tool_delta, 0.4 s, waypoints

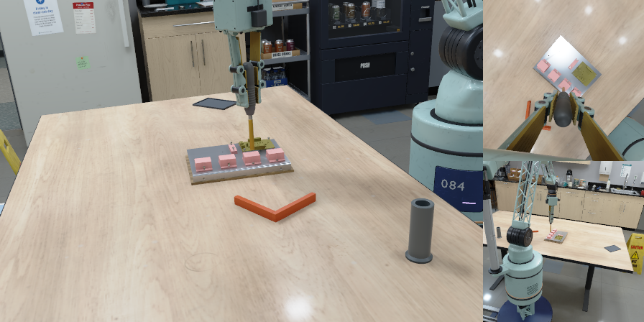R -5 345 1270, 0 100 0, 72 0 70, 31. Base. Camera 550, -2 38 93, 100 6 0

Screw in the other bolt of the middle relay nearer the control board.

R522517511500500502470 B500500500
